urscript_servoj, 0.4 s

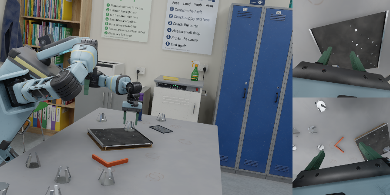R joints 140 50 -66 119 -58 115 -101, 367 -229 353, 1 0 -100, 0 100 0, 110. L joints 122 2 -90 51 -90 91 -48, 629 20 130, 0 0 -100, -99 13 0, 58. Torso joints 356. Base. Camera 384 -1767 649, 17 96 -20, 98 -16 11
servoj([2.4370, 0.8755, -1.1563, 2.0820, -1.0117, 2.0146, -1.7596]) # right
rq_move(0) # right
servoj([2.1224, 0.0307, -1.5635, 0.8920, -1.5656, 1.5812, -0.8400]) # left
rq_move(122) # left
set_torso([0.356])
set_base([0.000, 0.000, 0.0000])

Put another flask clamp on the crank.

servoj([2.4379, 0.8734, -1.1566, 2.0819, -1.0114, 2.0144, -1.7577]) # right
servoj([2.1224, 0.0327, -1.5632, 0.8946, -1.5654, 1.5811, -0.8394]) # left
set_base([0.002, -0.023, 0.0202])
